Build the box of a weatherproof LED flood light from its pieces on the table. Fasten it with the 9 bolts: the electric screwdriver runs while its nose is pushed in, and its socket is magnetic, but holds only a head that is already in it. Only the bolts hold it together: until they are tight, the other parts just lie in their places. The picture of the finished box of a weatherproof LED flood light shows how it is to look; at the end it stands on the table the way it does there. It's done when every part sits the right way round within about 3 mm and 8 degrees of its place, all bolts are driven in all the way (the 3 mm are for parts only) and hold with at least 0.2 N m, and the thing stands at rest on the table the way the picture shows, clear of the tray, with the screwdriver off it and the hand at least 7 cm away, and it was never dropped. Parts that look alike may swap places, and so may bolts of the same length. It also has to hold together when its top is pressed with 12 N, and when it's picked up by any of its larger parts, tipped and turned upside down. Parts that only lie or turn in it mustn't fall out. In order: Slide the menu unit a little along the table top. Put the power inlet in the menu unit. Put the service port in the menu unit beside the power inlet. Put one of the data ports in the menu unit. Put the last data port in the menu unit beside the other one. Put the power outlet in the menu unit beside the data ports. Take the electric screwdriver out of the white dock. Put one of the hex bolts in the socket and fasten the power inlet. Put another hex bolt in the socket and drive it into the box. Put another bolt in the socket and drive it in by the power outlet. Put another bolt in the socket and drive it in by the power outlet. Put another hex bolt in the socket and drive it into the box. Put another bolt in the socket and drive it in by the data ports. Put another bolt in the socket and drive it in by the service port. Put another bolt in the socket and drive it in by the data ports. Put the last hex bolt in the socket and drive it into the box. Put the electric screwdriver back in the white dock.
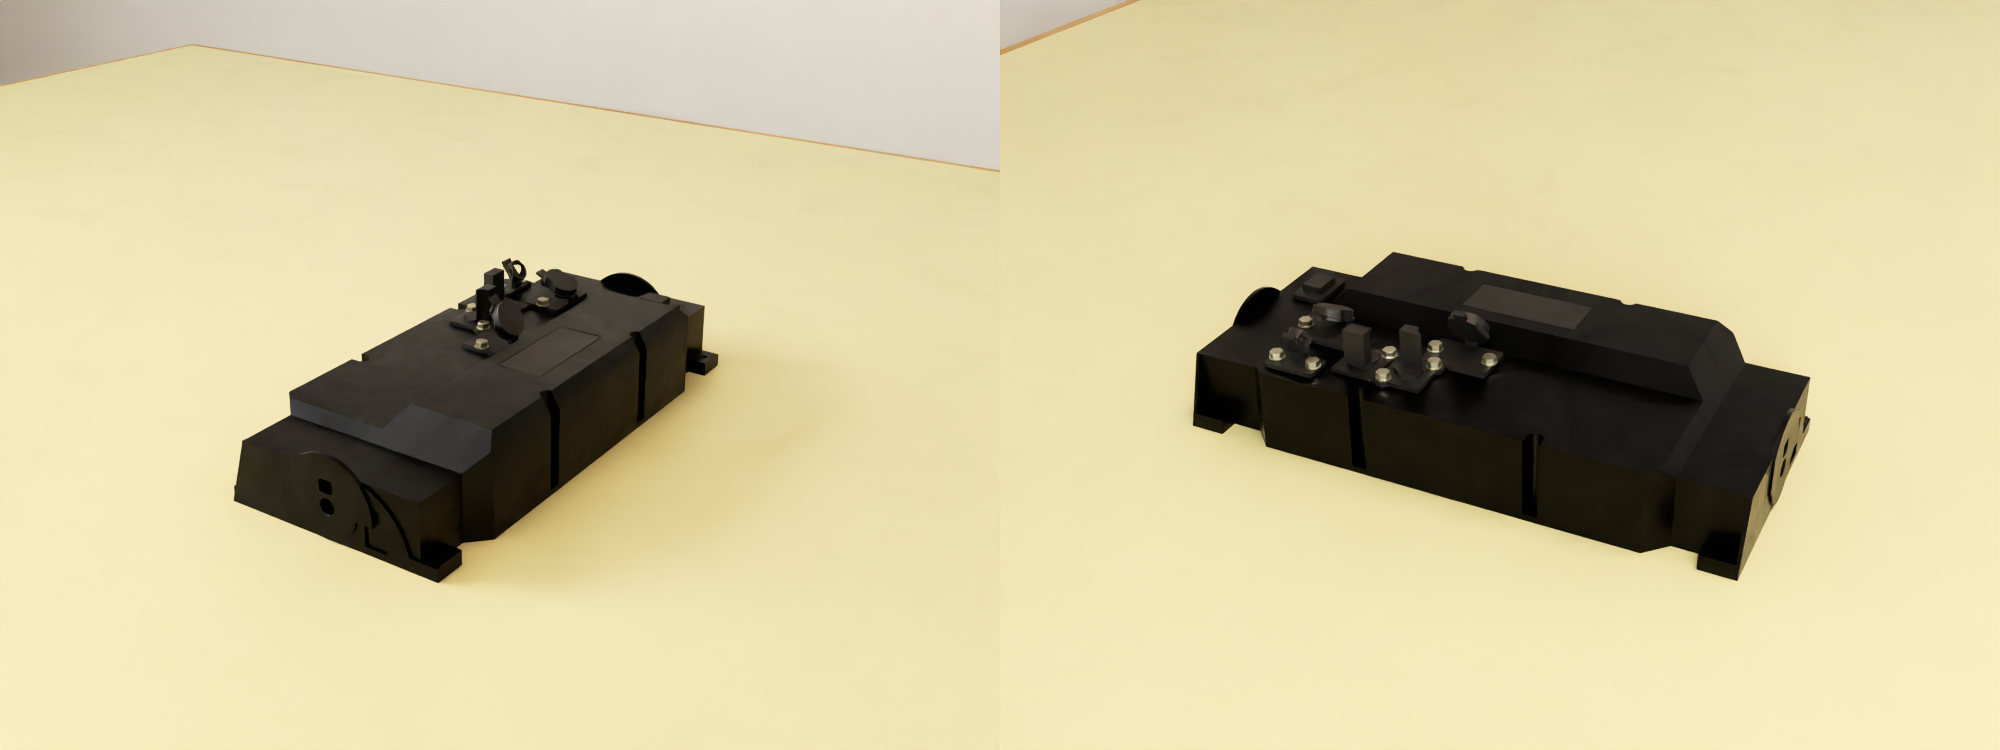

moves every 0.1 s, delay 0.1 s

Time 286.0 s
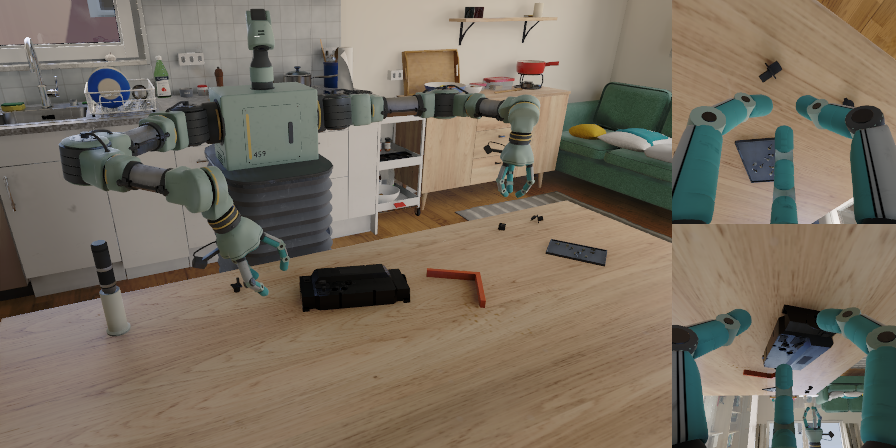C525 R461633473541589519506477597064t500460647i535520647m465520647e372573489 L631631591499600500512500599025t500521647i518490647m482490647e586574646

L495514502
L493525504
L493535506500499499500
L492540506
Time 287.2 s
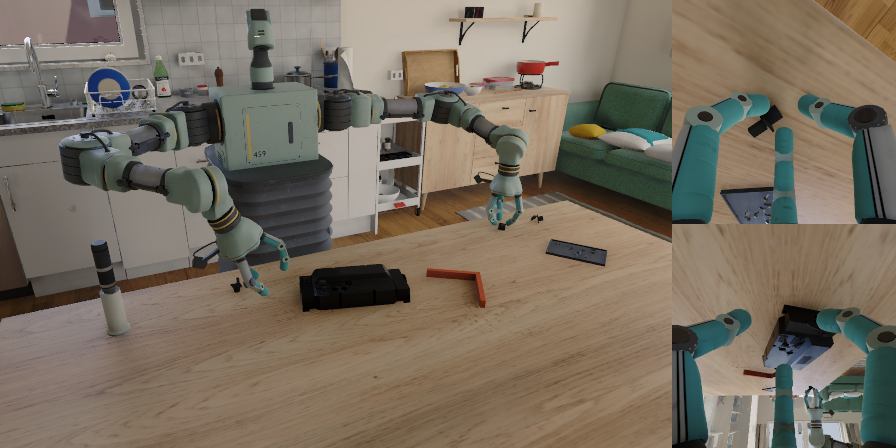C525 R461633473541589519506477597064t500460647i535520647m465520647e373573489 L627655593500600500511500599029t500523647i520488647m480489647e585578648

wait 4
L498499501
L498500501
L499503500
L499505500
L499506500
L499504501
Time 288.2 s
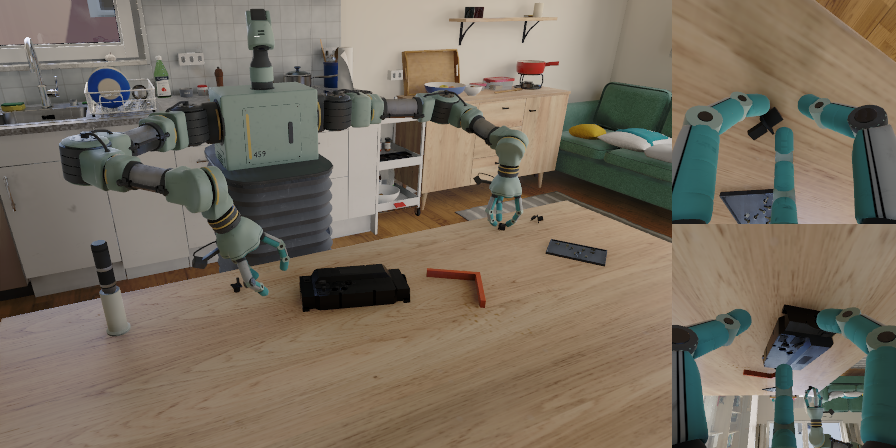C525 R461633473541589519506477597064t500460647i535520647m465520647e373573489 L627656593500600500511500599029t500523647i520488647m480489647e586578648

hold
hold
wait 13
L499499500
L499501500
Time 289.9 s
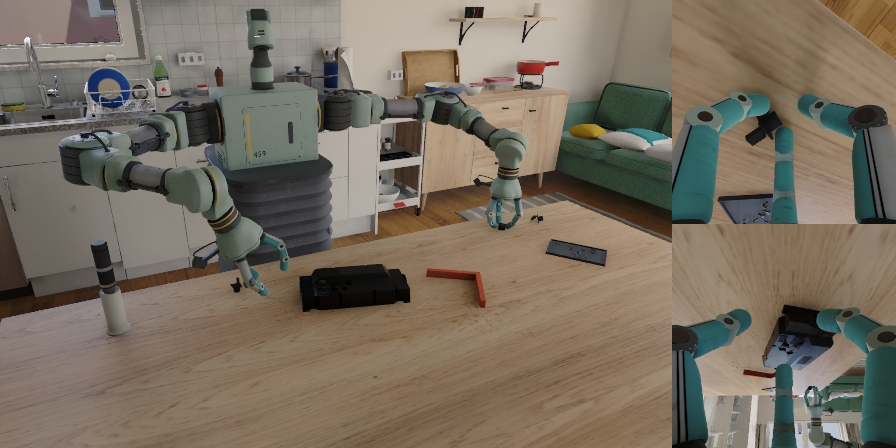C525 R461633473541589519506477597064t500460647i535520647m465520647e373573489 L627657594500600500511500599029t500523647i520488647m480489647e586578647

L499502500t500499500i499501500m501500500
Lt500496499i495503498m505503498
Lt500492497i491505496m510505496
Lt500490496i487507494m513507494
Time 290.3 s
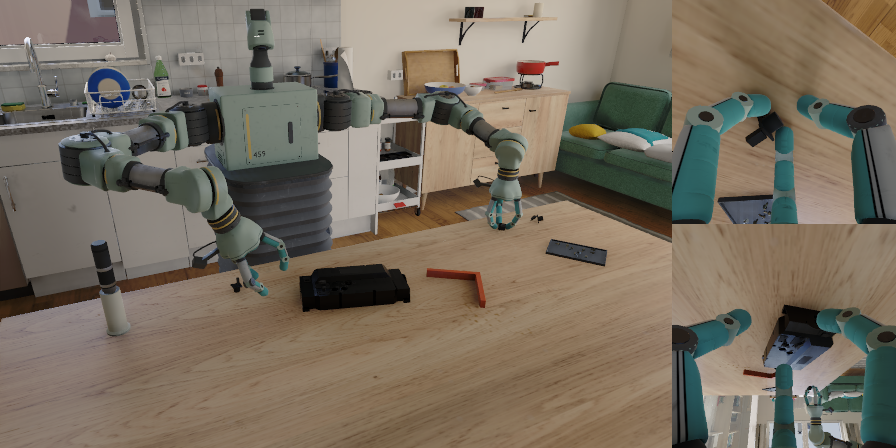C525 R461633473541589519506477597064t500460647i535520647m465520647e373573489 L627658593500600500511500599025t500521646i518490646m482490646e586578647

hold
Lt500495498m508504496
L498498501t500501501i496501499m504500499
Lt500499500i493502497m507502497
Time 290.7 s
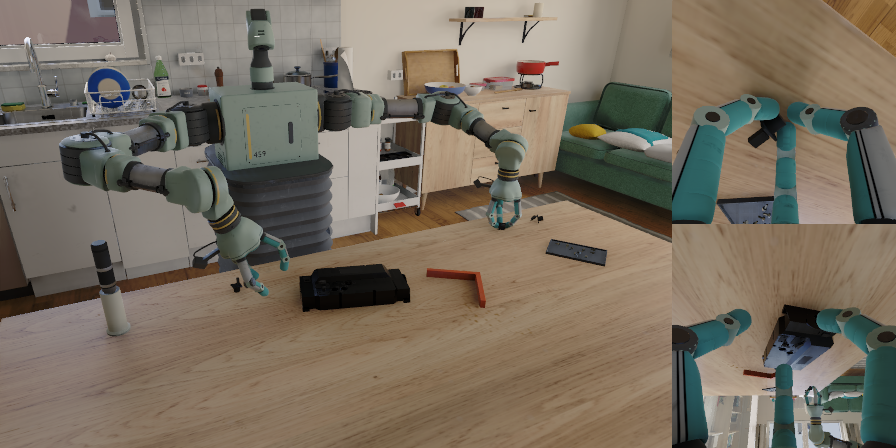C525 R462633473541589519506477597064t500460647i535520647m465520647e373573489 L627658593500600500511500599011t500512643i514494644m487495644e586578647

Li492502497m508502497
Lt500498499
hold
hold
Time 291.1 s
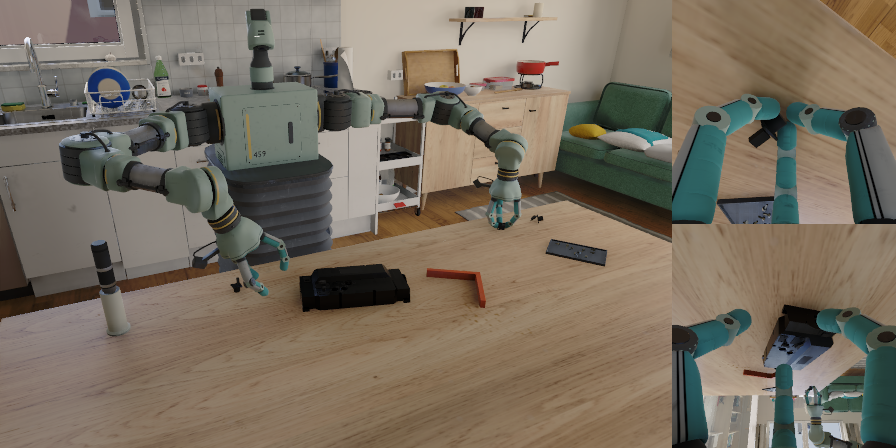C525 R461633473541589519506477597064t500460647i535520647m465520647e373573489 L627658593500600500511500599010t500511643i514495644m487496644e586578647

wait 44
Lt500503502i496500499m504499499
Lt500501500i493501497m507501497
Lt500499500i492502497m508501497
Lt500498499
hold
hold
hold
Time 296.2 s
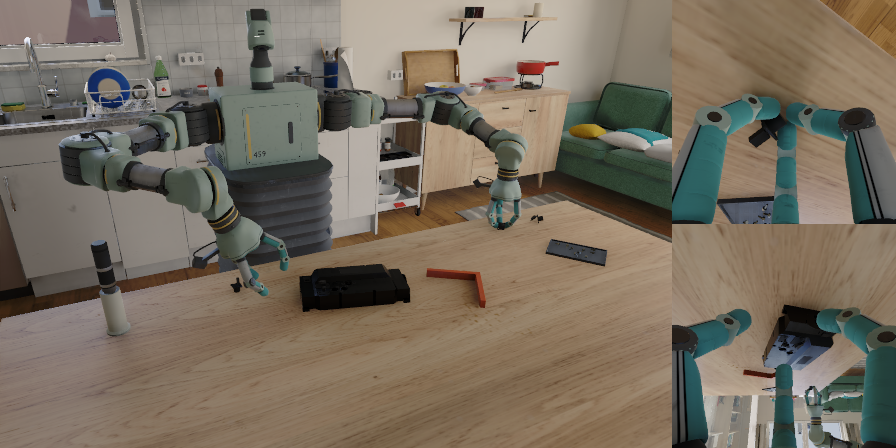C525 R461633473541589519506477597064t500460647i535520647m465520647e373573489 L627658593500600500511500599010t500511643i514495644m487496644e586578647

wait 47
L499497501
L499495501
L499491501
L499485500
L499480500
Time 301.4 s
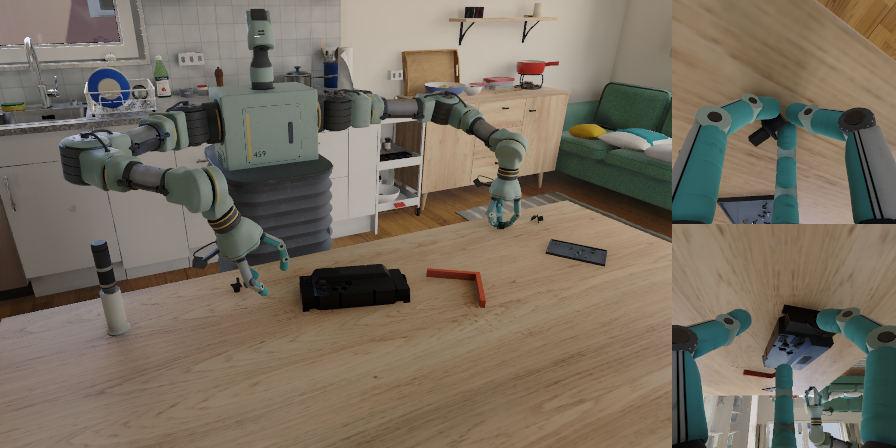C525 R462633473541589519506477597064t500460647i535520647m465520647e373573489 L627657594500600500511500599010t500511643i514495644m487496644e586578648

L499478500
L499479501
L499483500
L499488500
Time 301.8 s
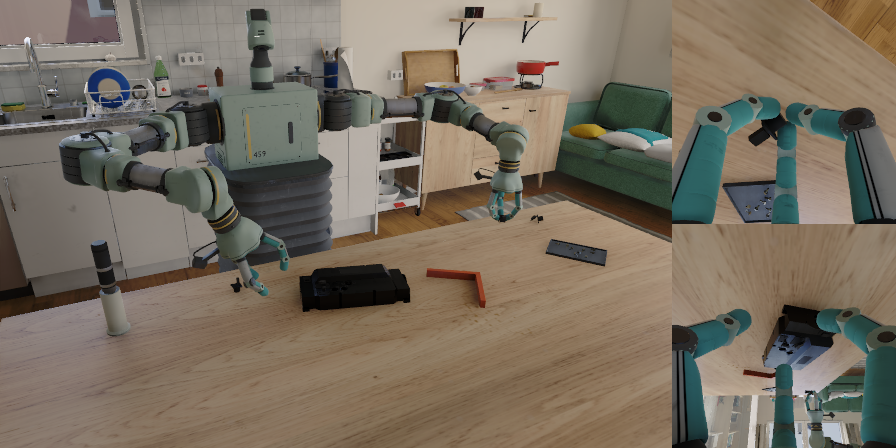C525 R461633473541589519505477597064t500460647i535520647m465520647e373573489 L627651594500600500511500599010t500511643i514495644m487496644e585577649

L499493500
hold
hold
hold
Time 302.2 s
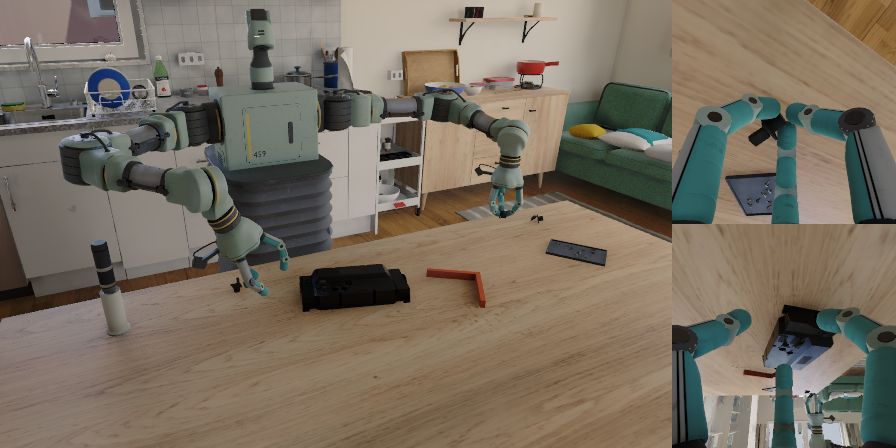C525 R461633473541589519506477597064t500460647i535520647m465520647e373573489 L627648594500600500511500599010t500511643i514495644m487496644e585577649

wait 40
R500498501500499500500 L499497500
R503496505498495498500 L498492499499501500500
R507494510495490496500t500505500i496497500m505497500 L495486497
R514489518491481493500 L486481492499504502500
R520485526488473490500t500509500i492495500m509495500 L475479485499506503500
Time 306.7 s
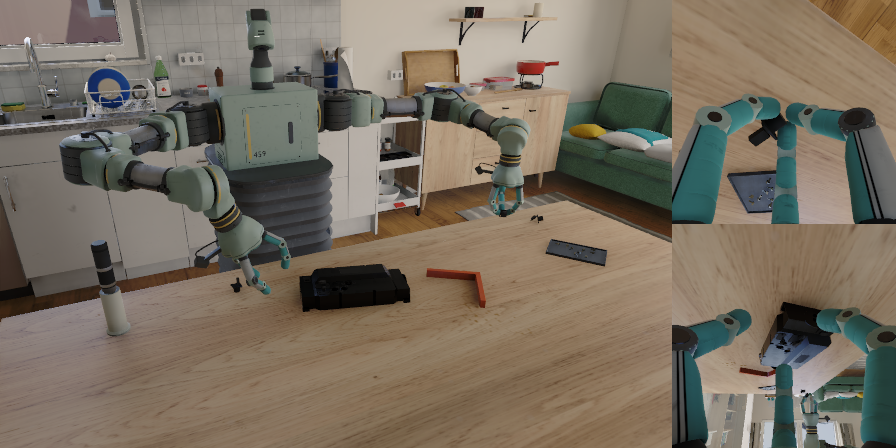C525 R463632474541589519500479598063t500461647i534520647m466520647e373573489 L627647593500600500512500599010t500511643i514495644m487496644e585577650

R526481531485466488500t500505500i495498500m505497500 L463482476498509505500
R529480533483462487500t500509500i492496500m508495500 L455486470497511506500
R531479534481461486500t500505500i495498500m505497500 L451489466496512507500
R532479535481461485500t500509500i492495500m508495500 L449491466496512507500
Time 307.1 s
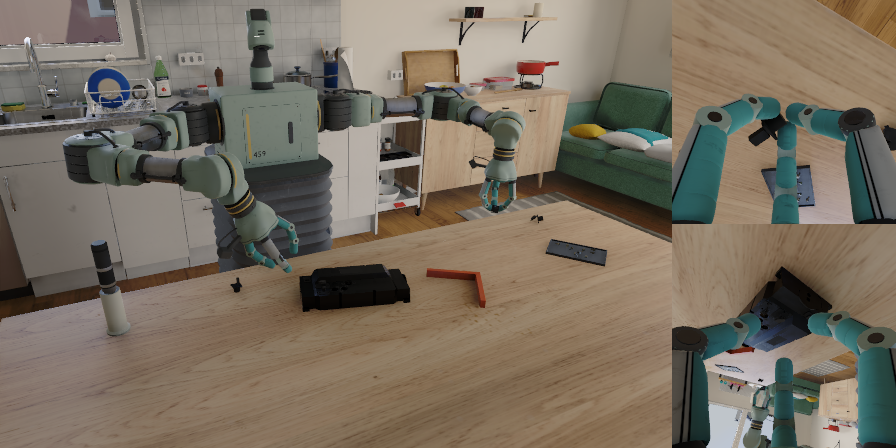C525 R471627483545587520464497593046t500469647i527516647m474515647e376572488 L616641586495600498521503598010t500511643i514496644m487496644e585576649

R532479536480462485500t500505500i491494500m505497500 L448492466495512507500
R531479535480463485500t500509500i492495500m508495500 L448493467495512507500
R530482534480464485500t500512500i489494500m510494500 L448493467495512506500
R530486532482467486500t500505498i495497497m507496497 L448493467495512506500
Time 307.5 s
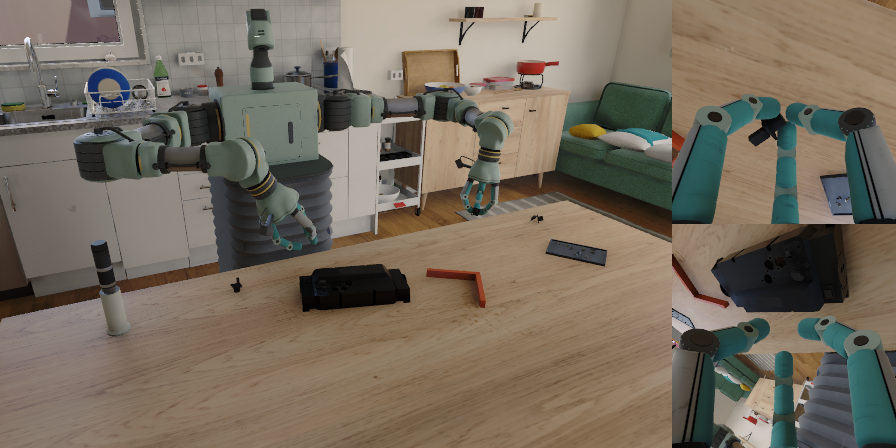C525 R483620495550584522428526565027t500478647i518510647m481511647e382571487 L599639574487599494534510593010t500511643i514496644m487496644e586576645

R527495527485474489500t500510496i487492493m514492493 L449494467494512506500e505498477
R523502521490483492500t500515492i480489487m520489487 L449494466494512507500
R516506514494491495500t500516493m518490489 L449494466493512507500
R510508509t500510495i487493493m513493492 L447493466493512506500
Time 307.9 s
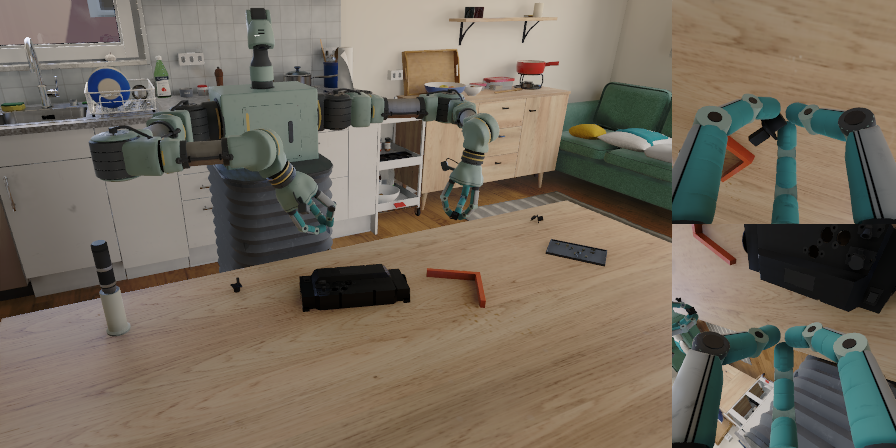C525 R493617504554581524417546531000t500490643i506503642m494503642e391570486 L581637562479597490546519587010t500511643i514496644m487496644e588576638

Ri488494493 L447493466493512506500e504501467
L446493466493512506500
Rt500509495 L446493466493512506500
L446493466493512505500
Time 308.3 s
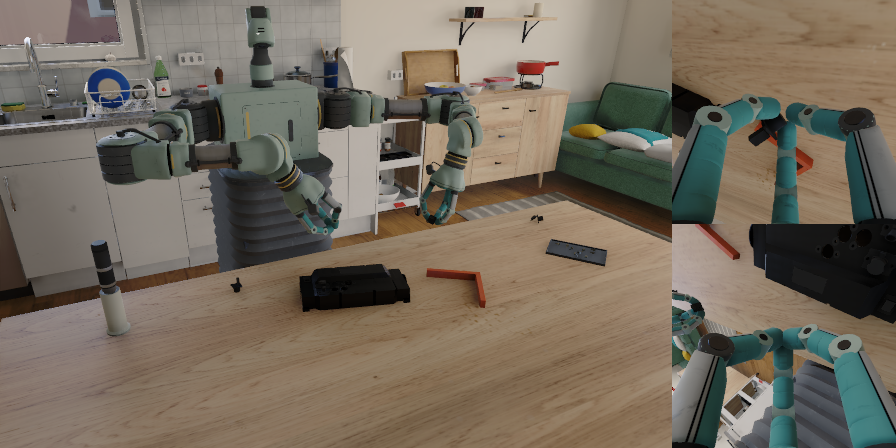C525 R496619507555580524417548528000t500492643i506502642m495502642e393572485 L563635550470595487556529577010t500511643i514496644m487496644e589576628

L447493465492512505500e500504458
L447494464492511505500
L447494465491511505500
L447492466491511505500
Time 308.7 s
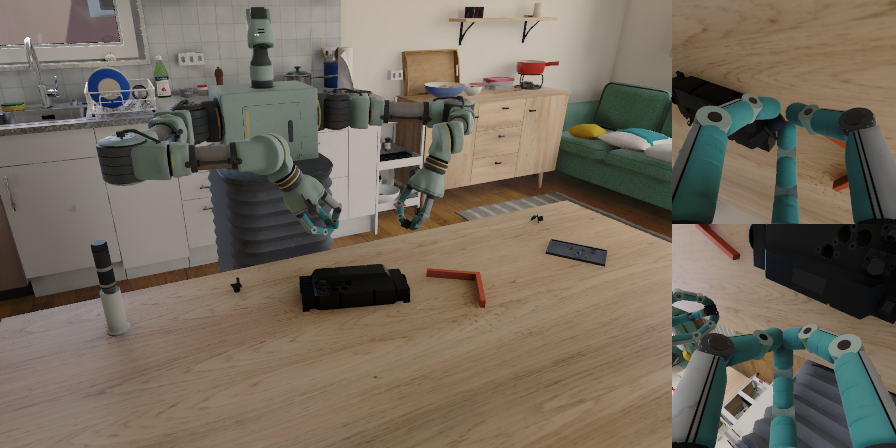C525 R496620507555580524417548528000t500492643i506502642m495502642e393573485 L545633538463591483565539566010t500511643i514496644m487496644e589578614

L448492466491511505500
L448494466491511505500
L448496465491511505500
L448499466491510505500e485510454
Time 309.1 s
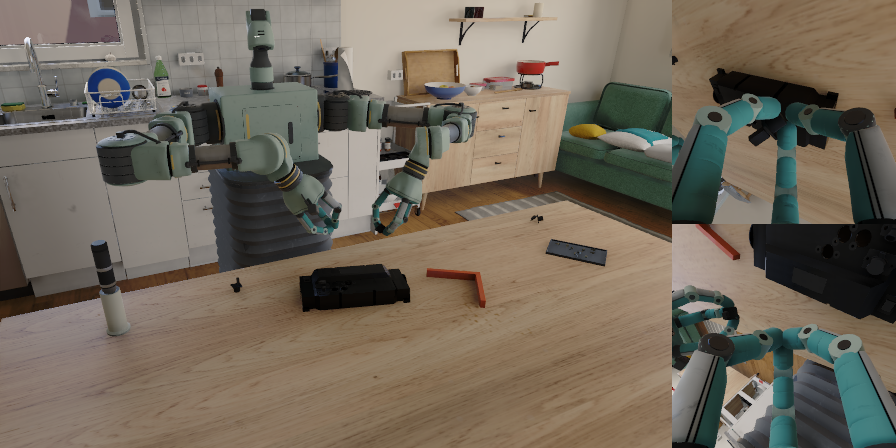C525 R496620507555580524417548528000t500492643i506502642m495502642e393572486 L527631526455587480570548553010t500511643i513496644m487496644e587580599

L451501468491510505500
L456503472491509504500
L467504479493507503500
L478504486494504502500
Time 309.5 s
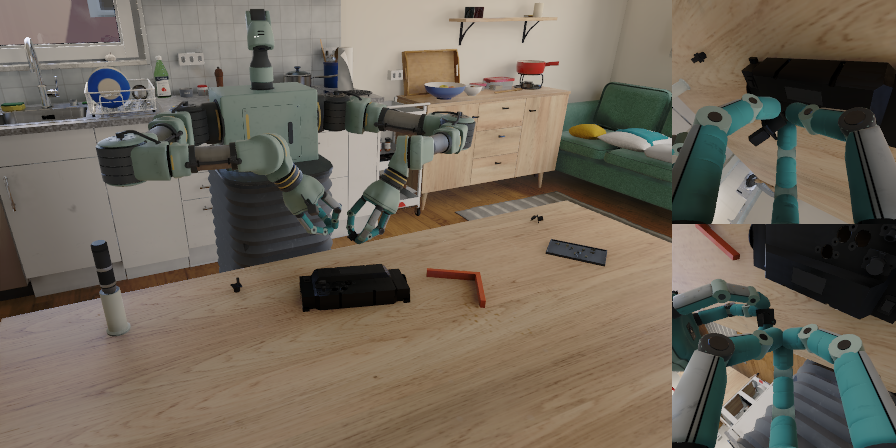C525 R495620506555580524417548528000t500492643i506502642m495502642e393572486 L510632514448582477573557538010t500511643i513496644m487496644e582584585

L489503494497502501500
hold
hold
hold
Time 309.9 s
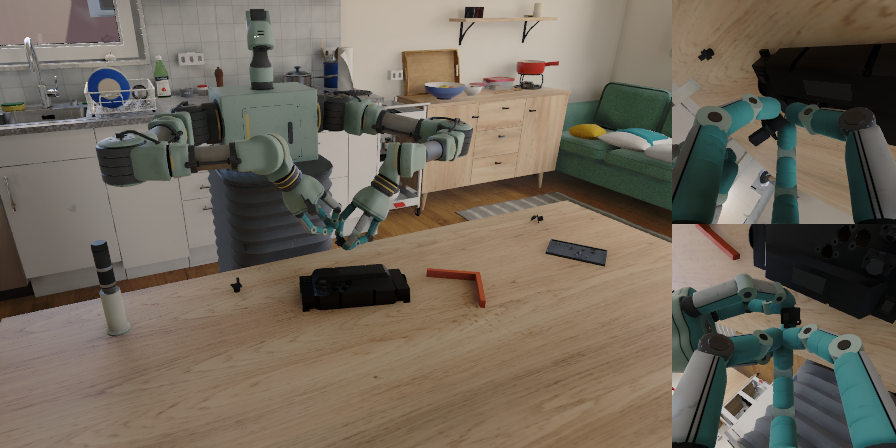C525 R495620506555580524417548528000t500492643i506502642m495502642e393572486 L504633510445580476573560533010t500511643i513496644m487496644e580586580

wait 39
R500501501500499500500t500507497i491495495m510495495
R502503502t500501500i498500500m502500500
R504506502t500495503i505504504m495504504
R505509503501498501500t500495503i506504504m494504504
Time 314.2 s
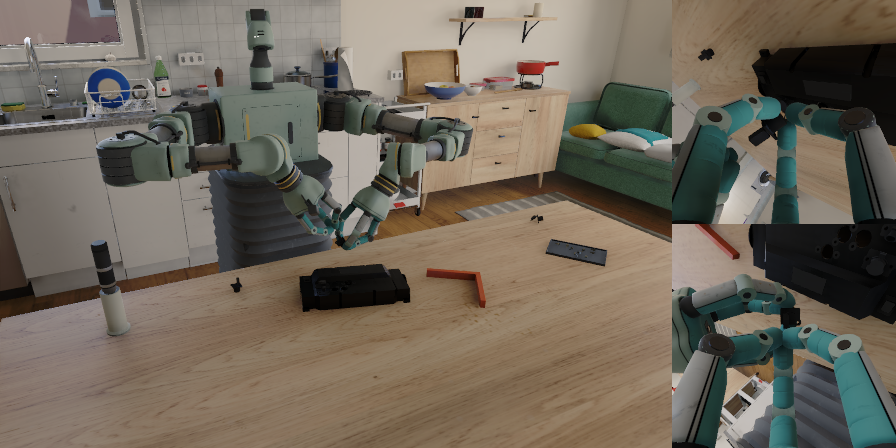C525 R496620507555580524417548527000t500491644i506503643m494503643e393573485 L504633510445580476573560533010t500511643i513496644m487496644e580586580

R504509503
R503508503t500498501i503502501m497502501
R502504502500499500500
hold
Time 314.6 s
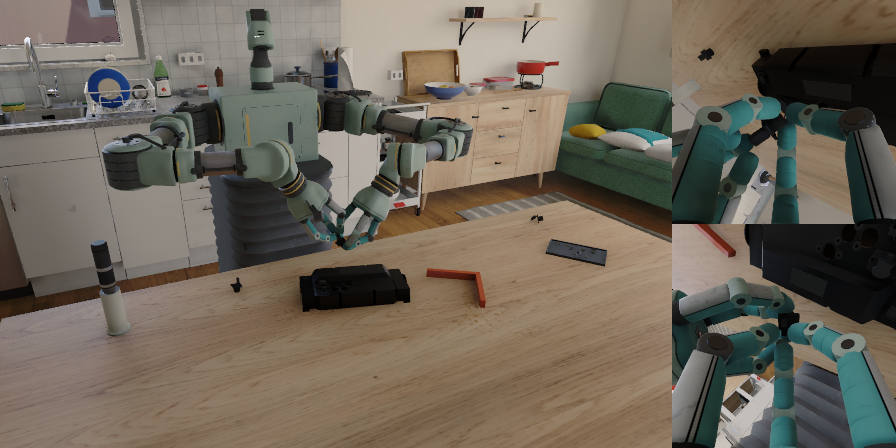C525 R497623507553580526416547526010t500487647i512506647m489506647e396575485 L505633510445580476573560533010t500511643i513496644m487496644e580586580

hold
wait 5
R500500501
R501501502
R503503503
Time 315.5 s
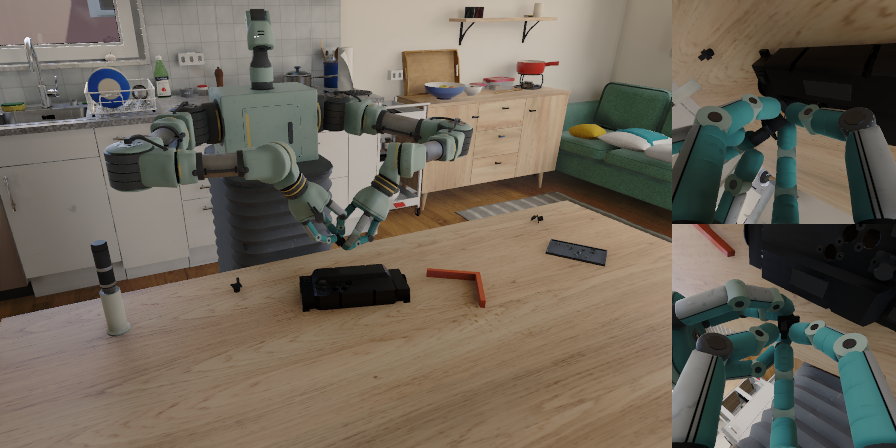C525 R498624507553580526416547526011t500486647i512507646m488507647e396575485 L504633510445580476573560533010t500511643i513496644m487496644e580586580

R504505503
R503505503
R502504502
hold
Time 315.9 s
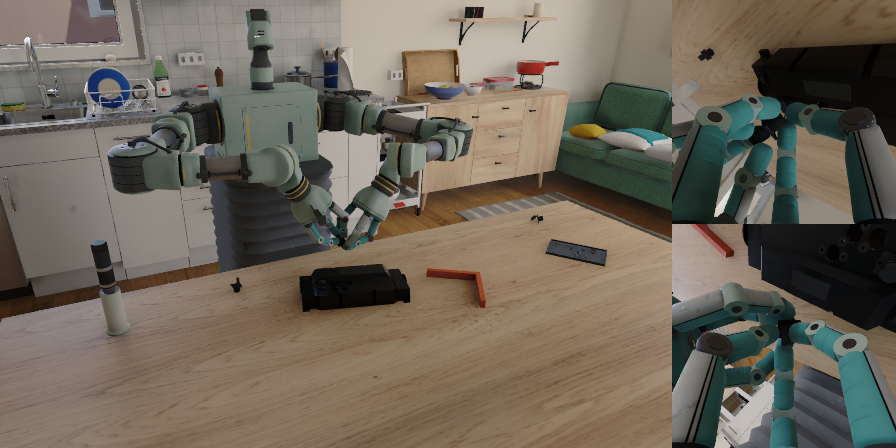C525 R499626508553580527416547526011t500486647i512507646m488507647e398576485 L505633510445580476573560533010t500511643i513496644m487496644e580586580

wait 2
Rt500503500i497498500m503498500
Rt500504498i496498498m504498498
Rt500507497i492495496m508495496
Rt500509496i489494494m511494494
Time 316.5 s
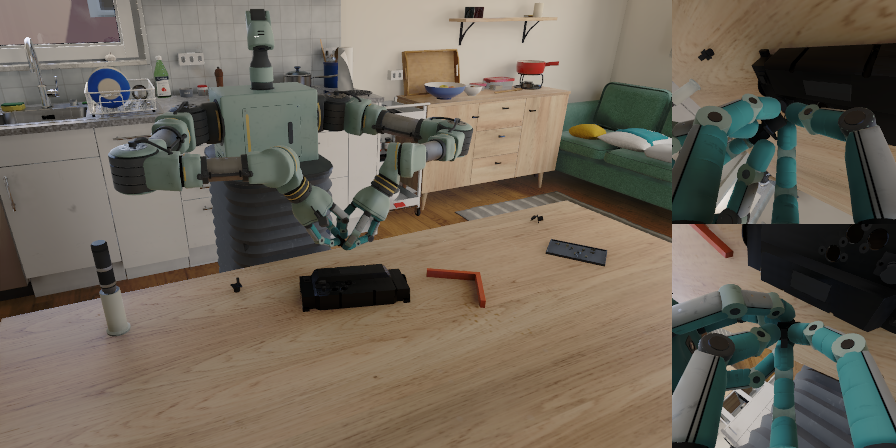C525 R500627508553580527416547526007t500488647i510506646m490506646e398577485 L504633510445580476573560533010t500511643i513496644m487496644e580586580

hold
Rm509495495
hold
R499499501m508495495
R500499502
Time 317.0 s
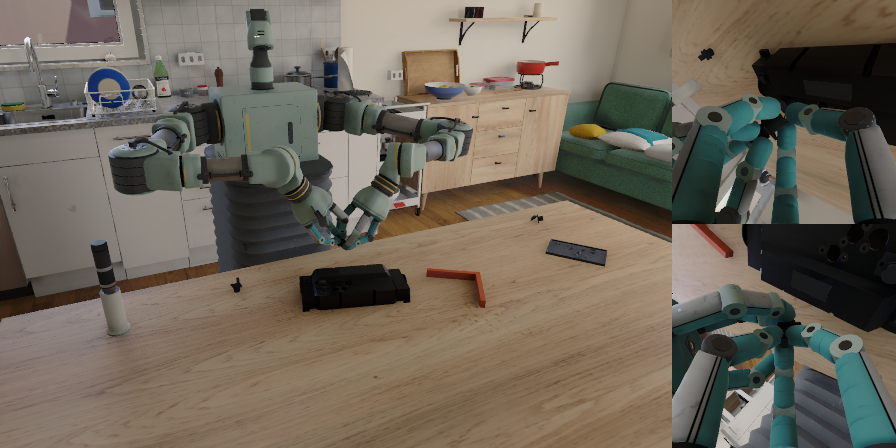C525 R500627508553580527416547526003t500490646i509505645m492505645e398577485 L504633510445580476573560533010t500511643i513496644m487496644e580586580

R500500502
Ri492494495
hold
Rt500507496
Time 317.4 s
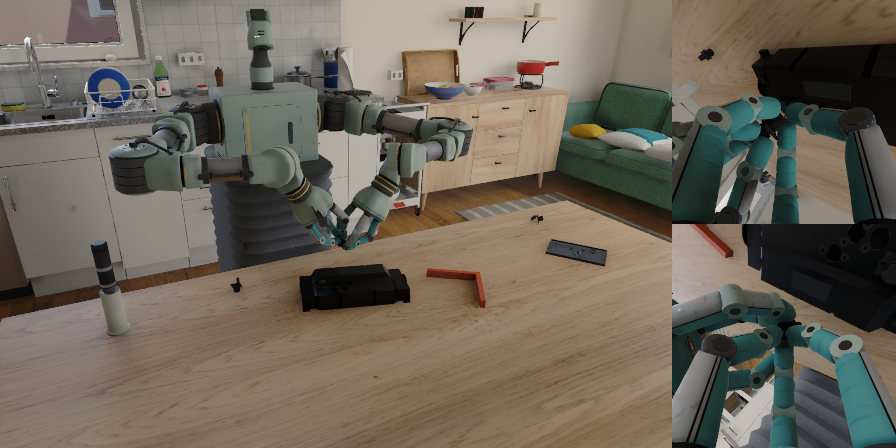C525 R500627508553580526416547526003t500490646i509505645m492504645e398577485 L505633510445580476573560533009t500511643i514496644m487496644e580586580

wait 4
Rm508496496
Ri492494495
hold
hold
hold
Lt500503501i495499498m504499498
L500500501t500507503i500496501m499496501
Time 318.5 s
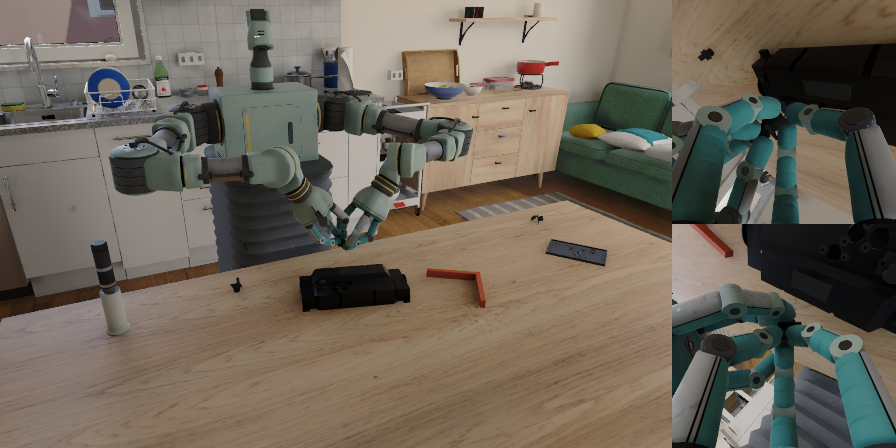C525 R500627508553580526416547526003t500490646i509505645m492505645e398577485 L505633510445580476573560533009t500511643i514496644m487496644e580586580

Ri492493495 L501501501t500509504i503494503m496494503
L502502501i504494503m496494503
L502502502i503495502m496495502
L502503502i502498500m498498500
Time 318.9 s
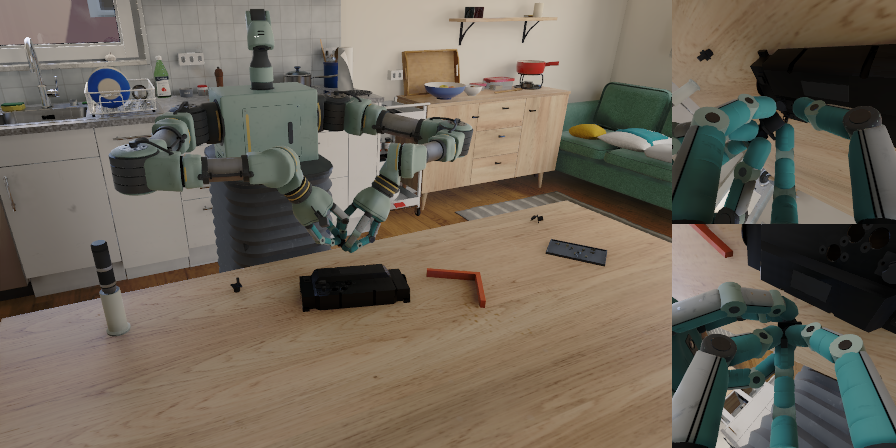C525 R500627508553580526416547526003t500490646i509505645m493505645e398577485 L505634510445580476573560533021t500519646i516491647m484491646e580587581

L502501503i501500500
L502499505t500505500i504499500m497498500
L503494509t500506500i504498500m496498500
L503489514t500505500
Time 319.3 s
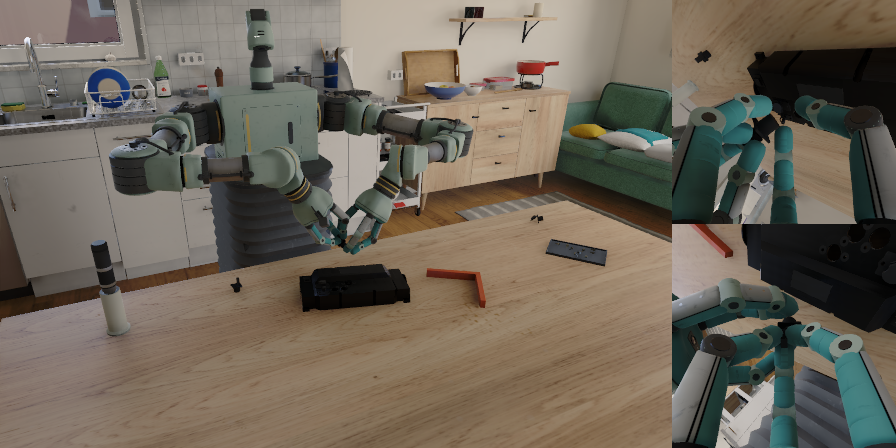C525 R500627508553580527416547526003t500490646i509505645m493505645e399577485 L506635511445580476573560533026t500520647i518489647m482489646e580587582

Rm507495496 L505482520t500510500i509495500m491495500
L506477524t500504500i504498500m496498500
L506475525t500510500i510494500m490495500
L506478523t500511500i510494500m489494500
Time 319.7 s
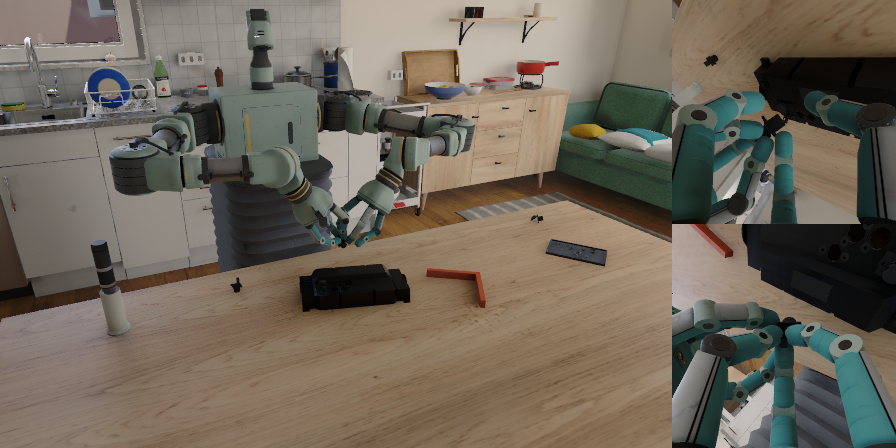C525 R500627508553580527416547526003t500490646i509505645m492504645e399577485 L508630517445580475573560533043t500530647i525486647m475485647e583585587

L504483517
L502488511
L500493506m498499500
hold
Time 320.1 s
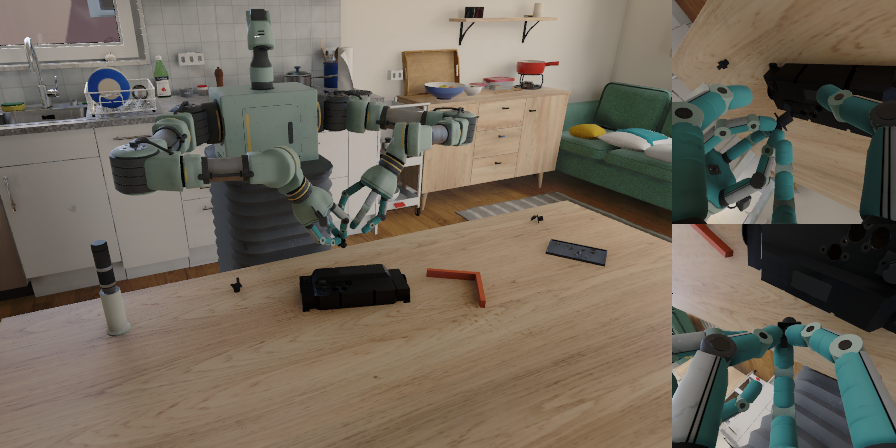C525 R500627509553580526416547526003t500490646i509505645m492504645e398577485 L510624523445580475573560533064t500541647i534480647m465480647e585581593

hold
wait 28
R499499501500501500500 L500499500499501500500t500499500m501500500
R499499499502505503500 L502500498498503498500
R499500496505510506500e506494500 L505501494495507496500
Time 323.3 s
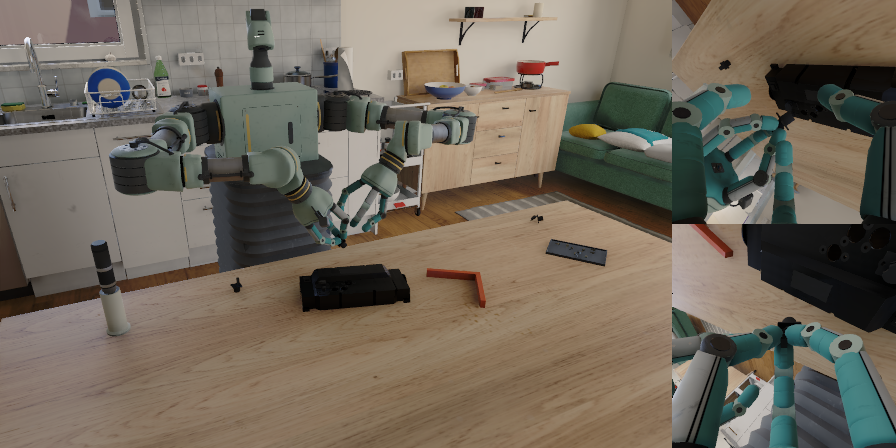C525 R500627508553580526416547526003t500490646i509505645m492504645e399577485 L510623524445580476573560533066t500541647i535480647m465480647e585581593

R499501490510519512500 L509504488492515493500
R498503486515528518500 L514507482488522490500
R498504482517536522500 L518510478485529487500
R499504480517540524500t501508496 L521512475483532485500
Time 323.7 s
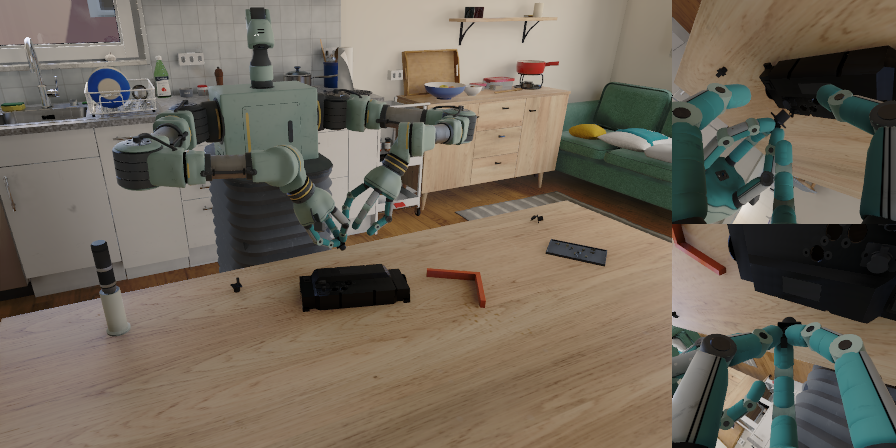C525 R500628506548584525418534546003t500490646i509505645m492504645e401574485 L513625520447582477581557516065t500540647i535480647m465480647e585580591

R499503480515542524500t501508496 L522511474482534484500
R498504480514543524500t501508496 L522511473483535485500
R498504480512545523500t501508496 L521510474484534486500
R498504480511545522500t501508496m506496496 L520510477486531487500
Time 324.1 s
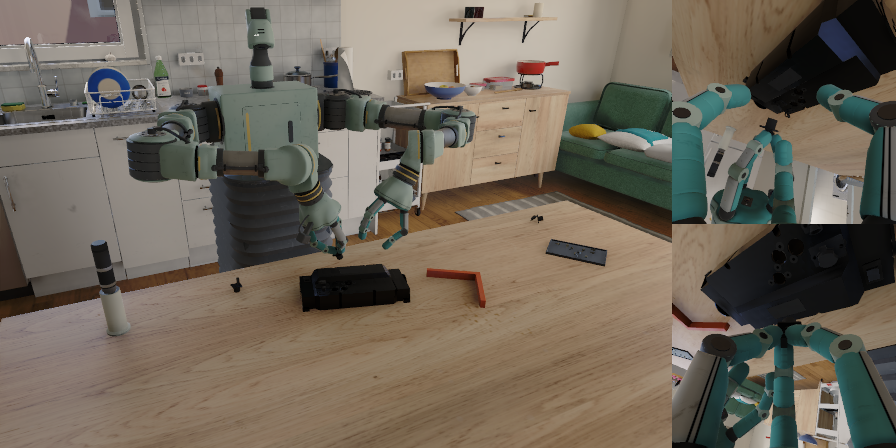C525 R499630498534591522445500584003t500490646i509505645m493504645e408570486 L521629511453586480587541473065t500540647i535480647m465480647e582579585

R498503480509546522500t501508496 L515508482489524490500
R498503481507545522500t501508496 L511505488493517492500
R499506484505542520500t501508496 L505501494496509496500
R499510488503537517500t501508496i491493494 L502499498498504498500
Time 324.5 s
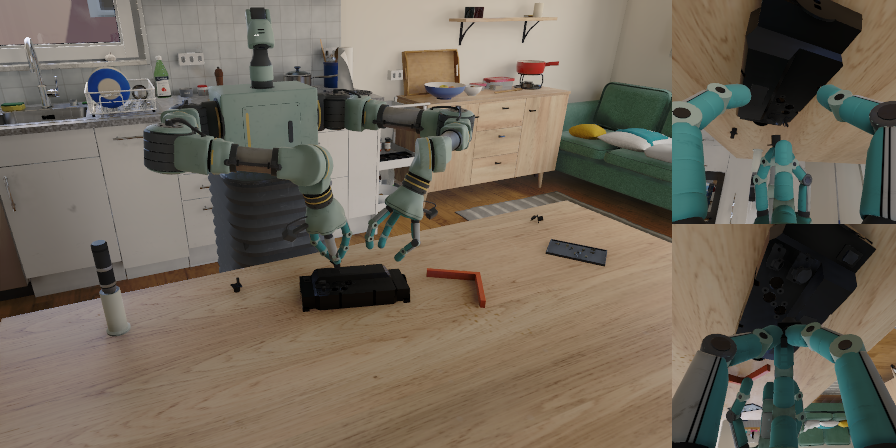C525 R498632491520596518499481598003t500490646i509505645m493504645e417566487 L527633504458589482577525442065t500540647i535480647m465480647e580578580

R499517493501526511500t501508496
R498521497500516507500t501508496
R498520500t501508496
R497514501t501508496
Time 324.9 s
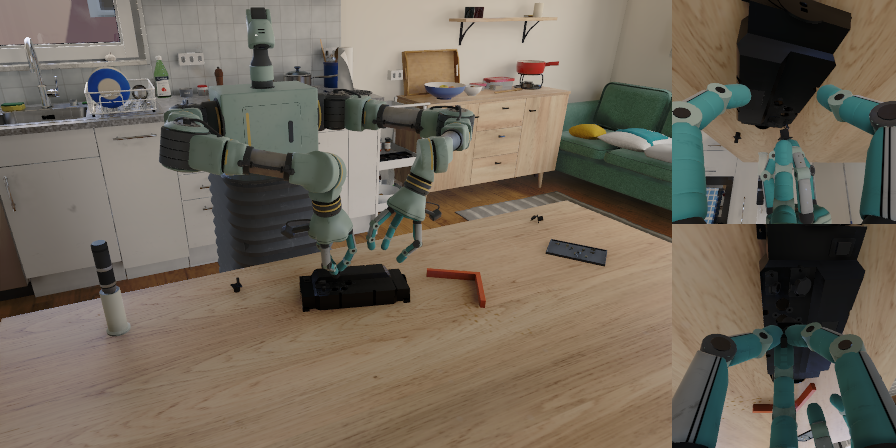C525 R498637488510598516536482591003t500490646i509505645m493504645e423567489 L528633503458589482576523439065t500540647i535480647m465480647e580578579

R498507501t501508496
R498502501t501508496
Rt501508496
Rt501508496
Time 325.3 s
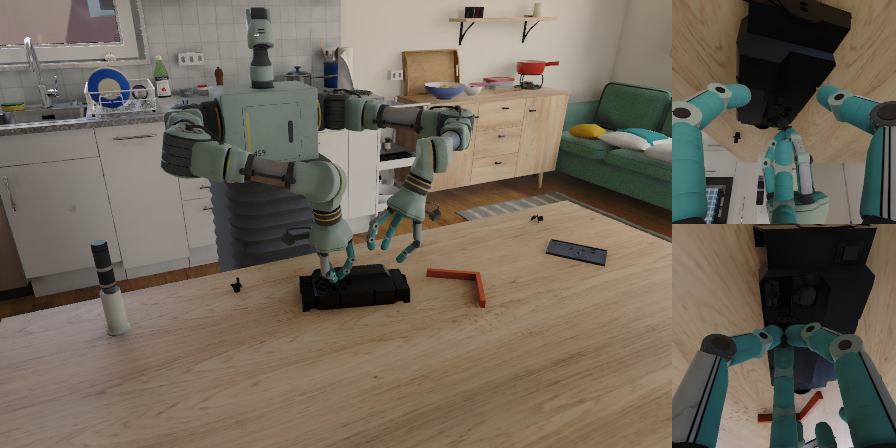C525 R498641488509598515538482591003t500490646i509505645m493504645e423570489 L528633503458589482576523439065t500540647i535480647m465480647e580578579

Rt501508496
Rt501508496
Rt501508496
Rt501508496
Rt501508496
Rt501508496
Rt501508496
Rt501508496
Rt501508496m505496497
Rt501508496i491492494
Rt501508496
Rt501508496
Rt501508496
Rt501508496m506497497
Rt501508496
Rt501508496
Rt501508496
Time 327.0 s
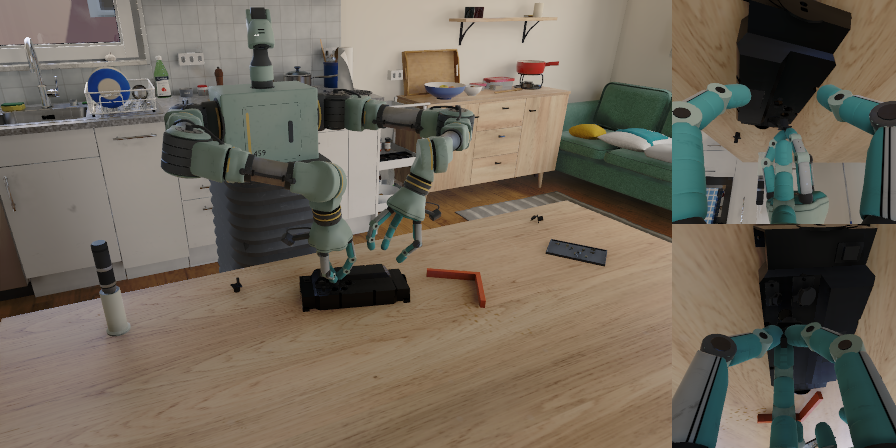C525 R498641488509598515538482591003t500490646i509505645m492504645e423570489 L528633503458589482576523439065t500540647i535480647m465480647e580578579

Rt501508496
Rt501508496
Rt501508496m505496497
Rt501508496
Rt501508496
Rt501508496
Rt501508496
Rt501508496
Rt501508496
Rt501508496
Rt501508496m505497497
Rt501508496
Rt501508496
Rt501508496
Rt501508496
Rt501508496
Rt501508496
Rt501508496
Rt501508496
Rt501508496
Rt501508496
Rt501508496
Rt501508496
Rt501509496
Rt501509496
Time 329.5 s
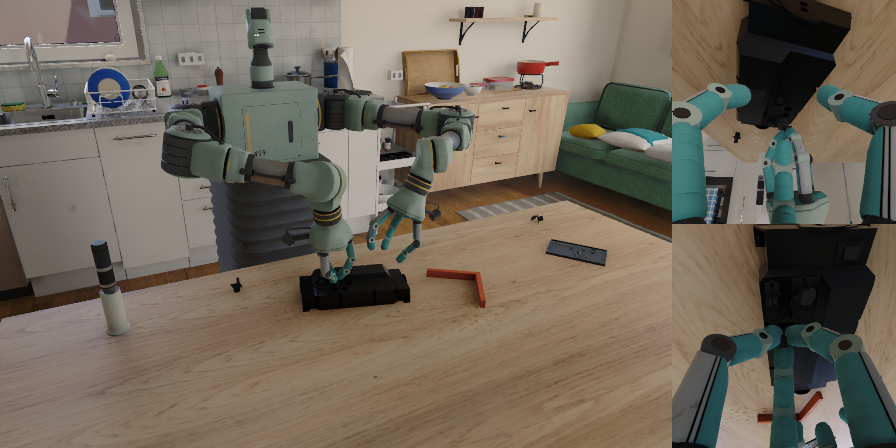C525 R498641488509598515538482591003t500490646i509505645m492504645e423570489 L528633503458589482576523439065t500540647i535480647m465480647e580578579

Rt501509495
Rt501508495
Rt501508495
Rt501508496i492492494
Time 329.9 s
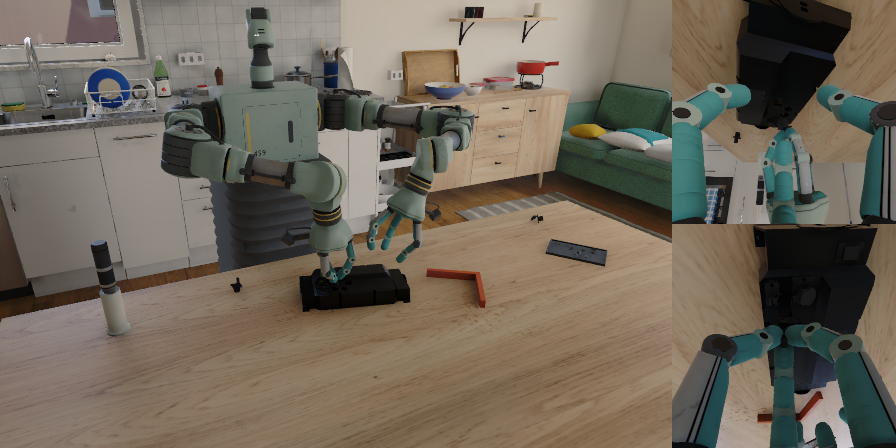C525 R498641488509598515538482591003t500491646i509505645m492504645e423570489 L528633503458589482576523439065t500540647i535480647m465480647e580578579

Rt501508496
Rt501508496i491492494
Rt501509495
Rt501509495
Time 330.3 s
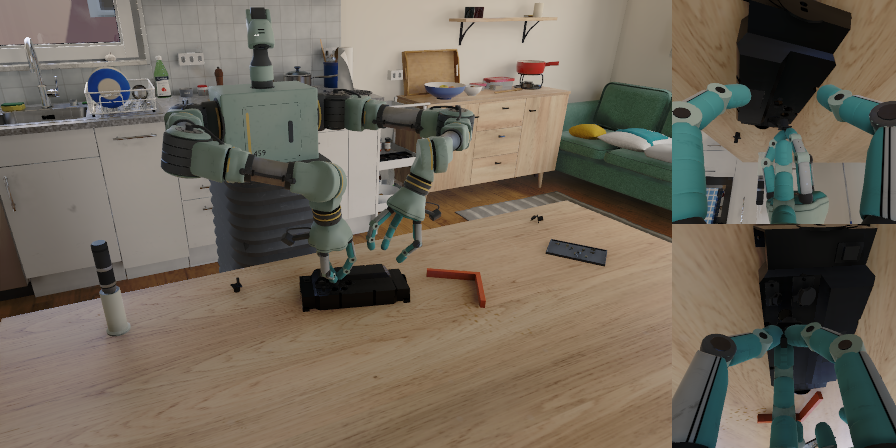C525 R498641488509598515538482591003t500490646i509504645m492504645e423570489 L528633503458589482576523439065t500540647i535480647m465480647e580578579

Rt501509495
Rt501508496i492492494
Rt501508496
Rt501508496
Rt501509496
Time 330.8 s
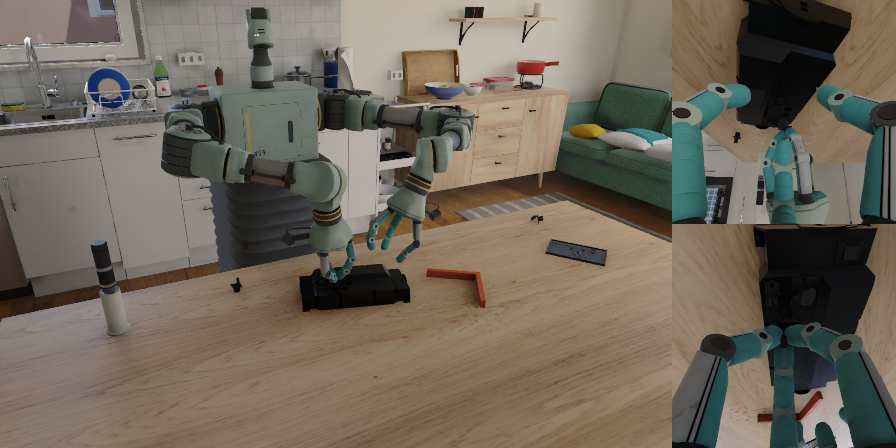C525 R498641488509598515538482591003t500490646i509504645m492504645e423570489 L528633503458589482576523439065t500540647i535480647m465480647e580578579

Rt501509495
Rt501509495
Rt501508495
Rt501508496
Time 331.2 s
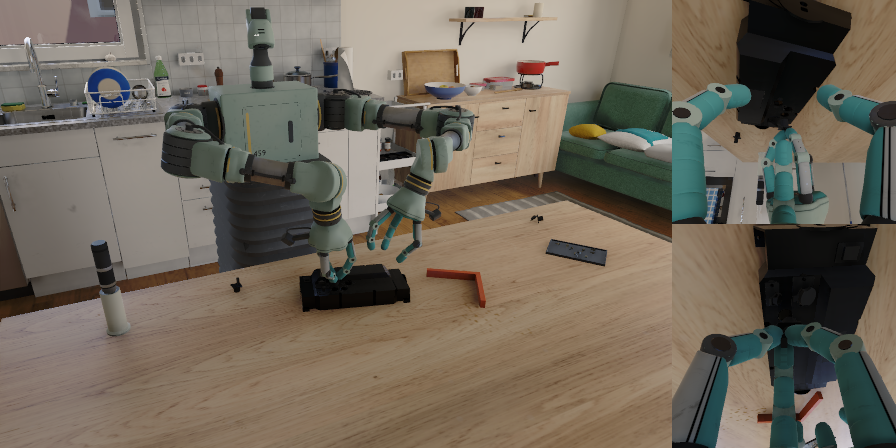C525 R498641488509598515538482591003t500490646i509505645m492504645e423570489 L528633503458589482576523439065t500540647i535480647m465480647e580578579

Rt501508496
Rt501508496
Rt501509495
Rt501509495
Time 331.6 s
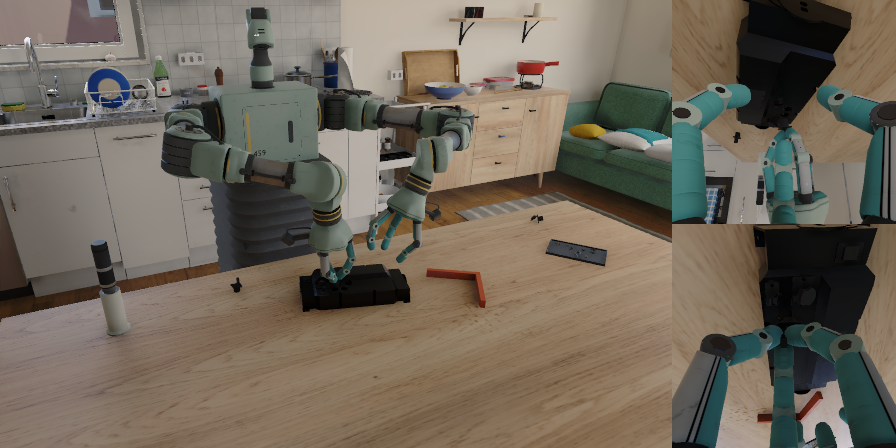C525 R498641488509598515538482591003t500490646i509504645m492504645e423570489 L528633503458589482576523439065t500540647i535480647m465480647e580578579

Rt501509495
Rt501508496
Rt501508496
Rt501508496
Rt501509496
Rt501509495
Rt501509495
